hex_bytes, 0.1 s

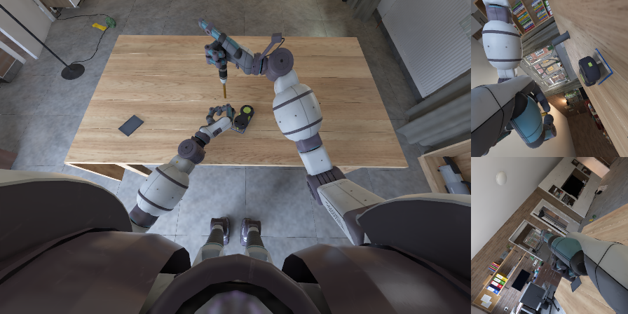R -107 347 450, -85 -2 -53, -53 -1 85, 0, tips 85 116 98, 32 46 78, 7 44 72. L -65 570 468, -6 4 100, -97 21 -6, 0, tips 25 -43 133, 27 -73 135, 9 -54 93. Base. Camera 1502, 0 93 36, 100 0 0

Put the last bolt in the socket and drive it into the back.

817766720800800800FFF800800800800800800800800800800800800800800800FFF800800800800800800800800800800800800
